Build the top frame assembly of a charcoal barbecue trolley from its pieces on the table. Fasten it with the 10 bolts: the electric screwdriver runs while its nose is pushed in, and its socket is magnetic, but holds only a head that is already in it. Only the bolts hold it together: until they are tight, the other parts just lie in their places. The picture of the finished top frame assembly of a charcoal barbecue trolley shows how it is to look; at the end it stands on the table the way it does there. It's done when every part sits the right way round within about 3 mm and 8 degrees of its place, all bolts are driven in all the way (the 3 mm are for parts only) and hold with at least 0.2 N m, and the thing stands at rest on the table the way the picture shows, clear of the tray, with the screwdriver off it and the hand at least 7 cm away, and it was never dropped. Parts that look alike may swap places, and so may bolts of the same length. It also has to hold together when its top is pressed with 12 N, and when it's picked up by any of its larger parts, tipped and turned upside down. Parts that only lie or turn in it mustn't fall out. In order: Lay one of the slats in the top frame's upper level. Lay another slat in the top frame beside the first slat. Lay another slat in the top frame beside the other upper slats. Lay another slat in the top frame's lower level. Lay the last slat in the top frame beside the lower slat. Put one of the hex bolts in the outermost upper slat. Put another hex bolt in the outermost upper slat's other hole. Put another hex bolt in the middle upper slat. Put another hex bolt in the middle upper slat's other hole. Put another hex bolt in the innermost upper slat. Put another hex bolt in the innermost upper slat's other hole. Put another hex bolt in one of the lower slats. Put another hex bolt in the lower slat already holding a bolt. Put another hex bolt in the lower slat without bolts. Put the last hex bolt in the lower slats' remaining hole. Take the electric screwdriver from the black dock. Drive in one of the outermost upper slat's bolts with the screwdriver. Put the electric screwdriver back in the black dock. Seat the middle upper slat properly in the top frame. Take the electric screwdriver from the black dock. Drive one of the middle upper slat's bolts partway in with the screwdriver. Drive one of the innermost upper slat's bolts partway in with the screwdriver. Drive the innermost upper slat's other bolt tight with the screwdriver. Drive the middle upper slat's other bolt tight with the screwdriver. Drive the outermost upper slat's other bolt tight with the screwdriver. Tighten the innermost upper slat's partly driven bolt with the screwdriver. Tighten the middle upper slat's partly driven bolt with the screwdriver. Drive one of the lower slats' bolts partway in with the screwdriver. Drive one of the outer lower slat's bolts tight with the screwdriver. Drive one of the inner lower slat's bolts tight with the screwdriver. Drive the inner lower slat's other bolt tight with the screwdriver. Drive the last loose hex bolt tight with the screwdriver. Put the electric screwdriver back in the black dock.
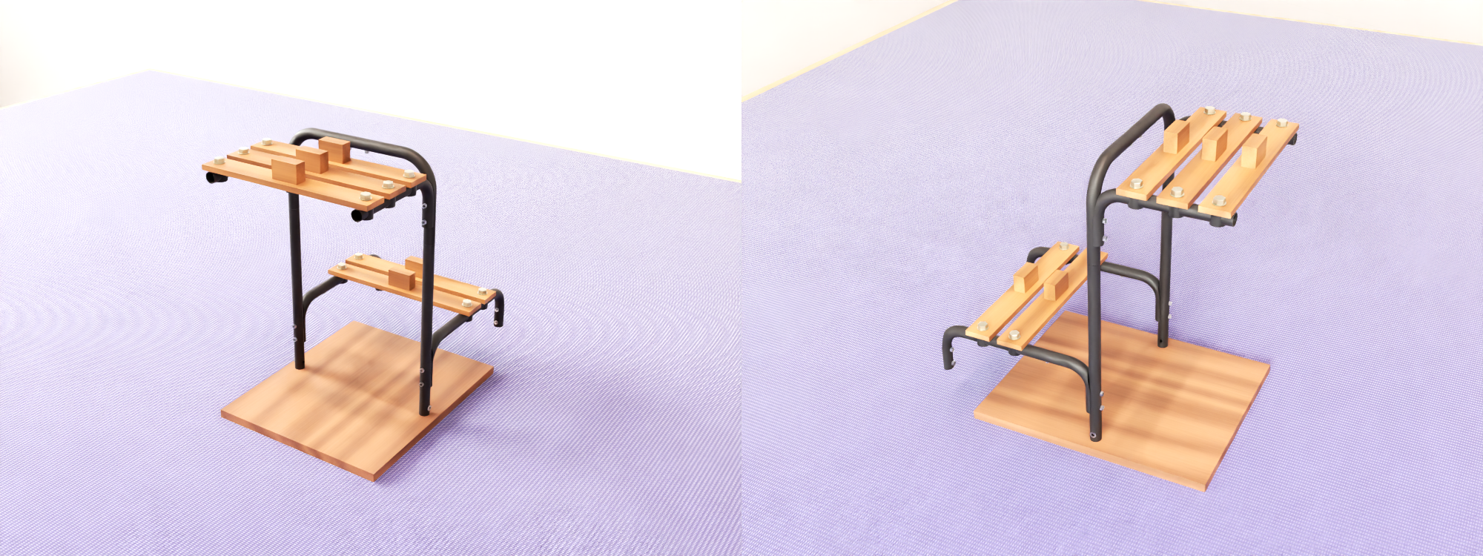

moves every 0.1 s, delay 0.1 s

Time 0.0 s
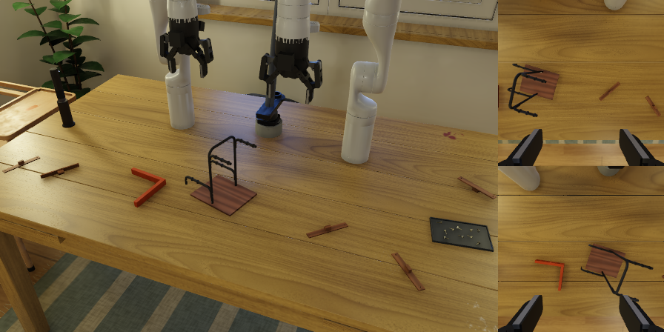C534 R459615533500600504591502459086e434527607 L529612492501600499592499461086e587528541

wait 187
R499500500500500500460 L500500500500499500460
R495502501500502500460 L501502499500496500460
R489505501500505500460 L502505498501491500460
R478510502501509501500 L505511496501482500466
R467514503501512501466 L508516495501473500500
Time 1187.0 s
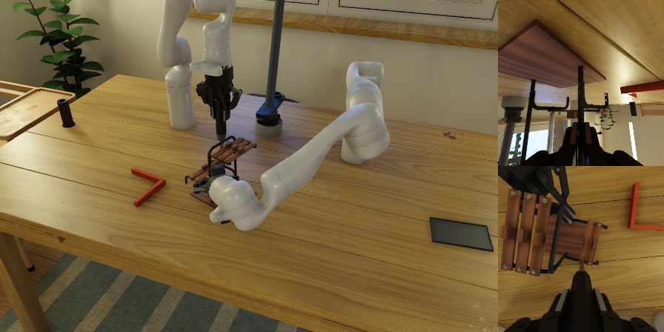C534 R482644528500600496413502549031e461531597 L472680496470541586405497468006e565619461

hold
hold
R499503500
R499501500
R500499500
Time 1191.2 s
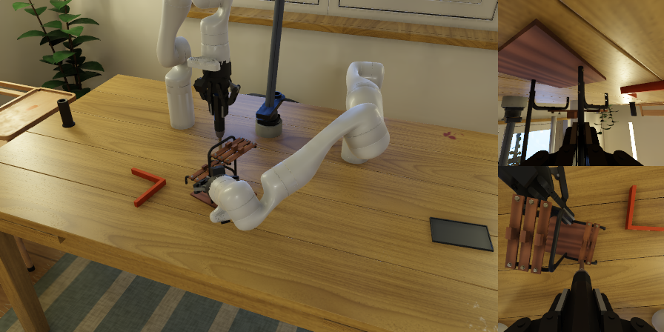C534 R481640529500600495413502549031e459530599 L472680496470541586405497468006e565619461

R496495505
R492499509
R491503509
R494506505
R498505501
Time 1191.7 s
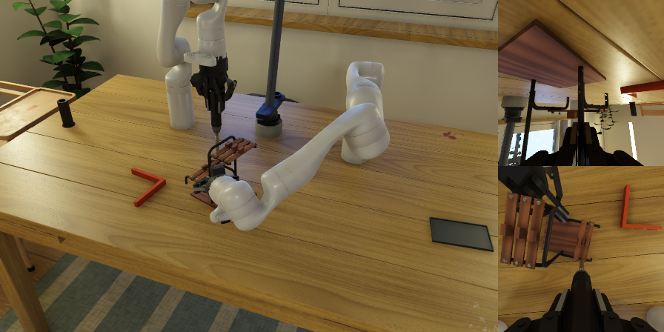C534 R478639532500600495413502549031e456529602 L472680496470541586405497468006e565619461

R500502500
hold
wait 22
R500500500
R500501500
R500502500
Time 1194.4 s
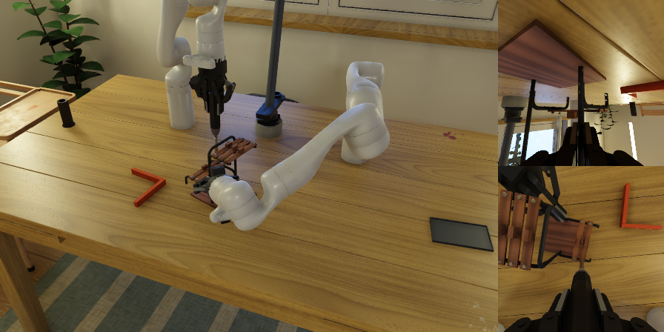C534 R478641532500600495413502549031e456529602 L472680496470541586405497468006e565619461

R500503500
R500505500
R500506500
R500507500
R500506500
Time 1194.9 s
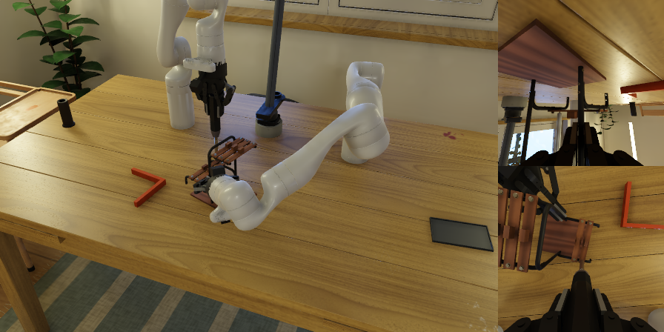C534 R478643532500600496413502549031e457530601 L472680496470541586405497468006e565619461

R500506500
R500506500
hold
hold
hold
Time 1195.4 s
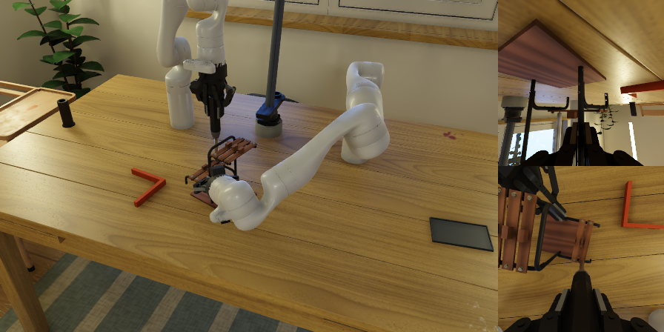C534 R478643532500600496413502549031e457530600 L472680496470541586405497468006e565619461

hold
R500505501
hold
hold
hold
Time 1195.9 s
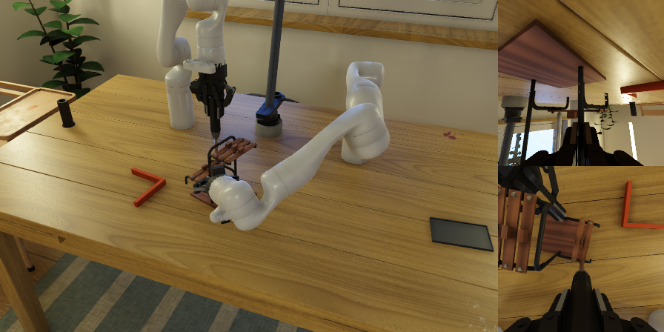C534 R478643532500600496413502549031e457530600 L472680496470541586405497468006e565619461

hold
hold
hold
hold
R500505500
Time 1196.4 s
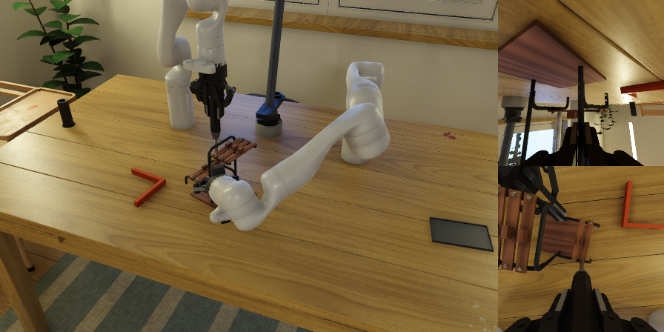C534 R478644532500600496413502549031e457530600 L472680496470541586405497468006e565619461

hold
hold
hold
hold
hold
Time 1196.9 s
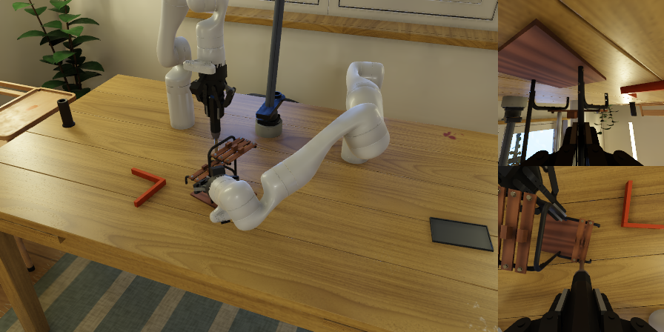C534 R478644532500600496413502549031e457530600 L472680496470541586405497468006e565619461

hold
R500505501
hold
hold
R500505500
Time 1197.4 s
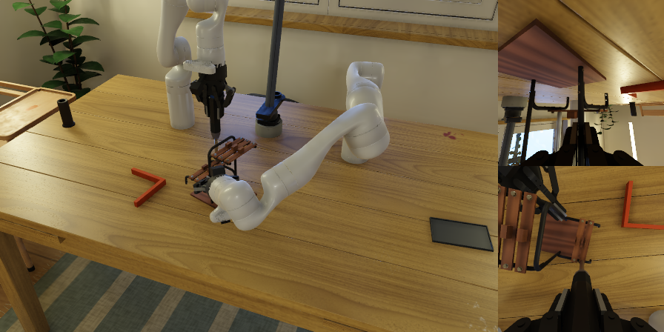C534 R478644532500600495413502549031e457530600 L472680496470541586405497468006e565619461

hold
hold
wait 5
R500503501
R500501501
R500499501
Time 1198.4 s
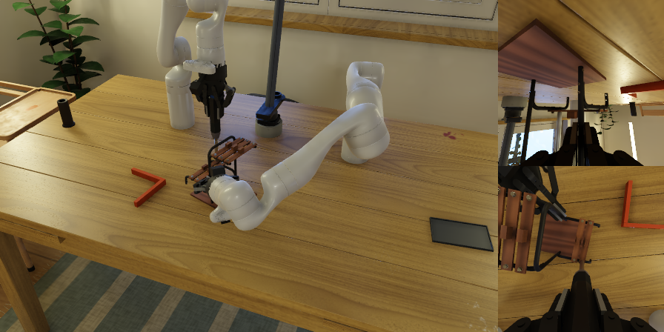C534 R478644532500600496413502549031e457530600 L472680496470541586405497468006e565619461

R500499501
hold
R500501500
hold
hold
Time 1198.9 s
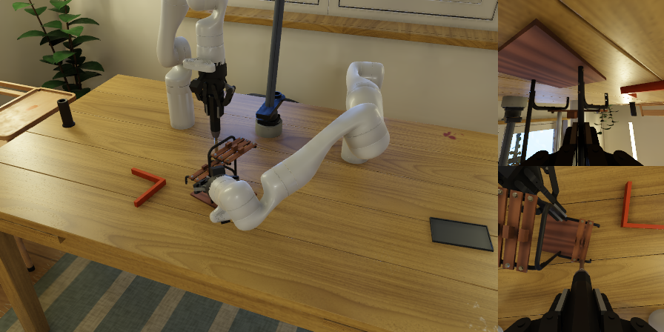C534 R478643532500600495413502549031e456529601 L472680496470541586405497468006e565619461

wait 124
R500500500
R499497500
R498493500
R498489500
R498488499
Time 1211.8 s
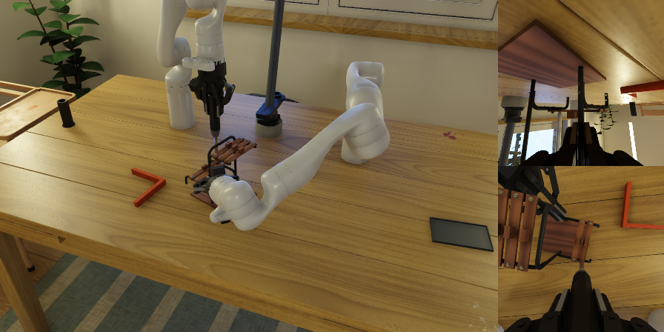C534 R478642532500600495413503549031e456529601 L472680496469541586405497468006e565619461

R496490500
R491492501500501500500
R479493503500502500500
R466496505500503500500
R455495506500504499500
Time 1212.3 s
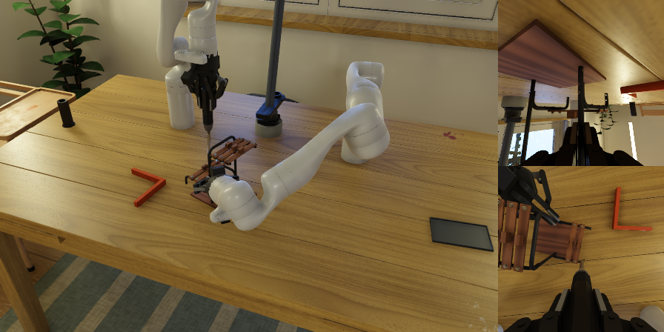C534 R471637533499600495414502551031e453528604 L472680496469541586405497468006e565619461

R450495508500505500500
R448495509500505500500
R447496509500505500500
R447495509501505500500
R448495509501505501500
